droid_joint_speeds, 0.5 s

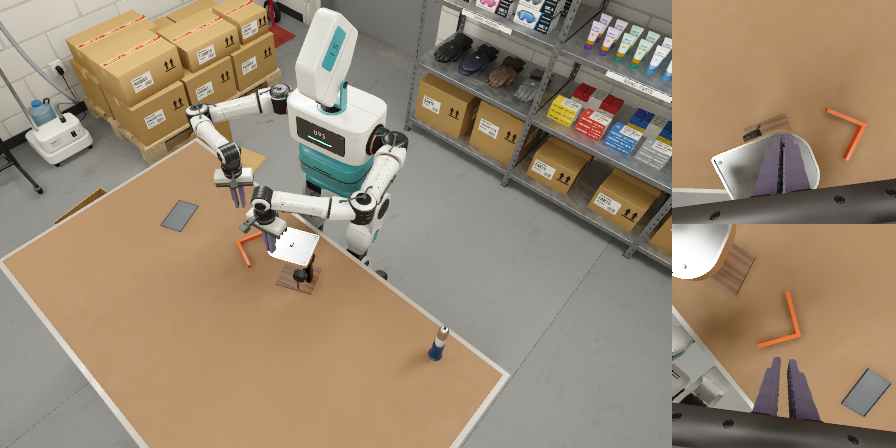R joints 84 45 -75 113 -90 102 -149, 410 -182 225, 0 -1 -100, 60 -80 0, 12. L joints 93 14 -84 76 -88 97 -117, 512 42 238, 0 0 -100, 2 -100 0, 5. Torso joints 376. Base. Camera 1201 757 1615, -51 -34 -79, -55 84 0

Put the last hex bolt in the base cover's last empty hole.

[0.00, 0.00, 0.00, 0.00, 0.00, 0.00, 0.00, 0.91, -0.03, 0.00, -0.02, 0.01, -0.02, -0.03, 0.01, 1.00, 0.000, 0.000, 0.000, 0.000]
